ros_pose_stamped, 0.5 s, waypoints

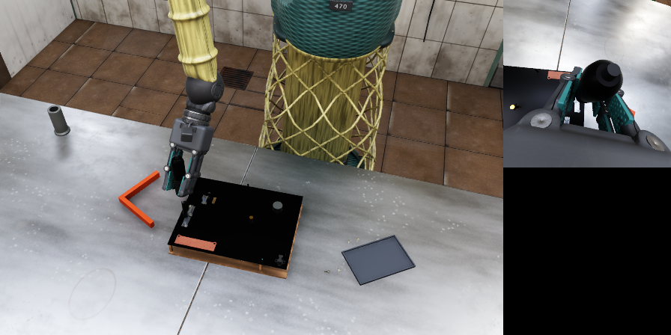R 708 -340 933, 62 -19 -76, -31 -95 -1, 29. Base. Camera 1410 -80 1762, -68 -9 -73, -13 99 0
pose: {position: {x: 0.7078, y: -0.3395, z: 0.9330}, orientation: {x: 0.926, y: -0.149, z: 0.342, w: 0.050}}
gripper: {position: 0.0290}
base: {forward: 0.0000, left: 0.0000, turn_left: 0.000}

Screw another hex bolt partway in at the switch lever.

pose: {position: {x: 0.7030, y: -0.3556, z: 0.9354}, orientation: {x: 0.921, y: -0.169, z: 0.351, w: -0.007}}
gripper: {position: 0.0000}
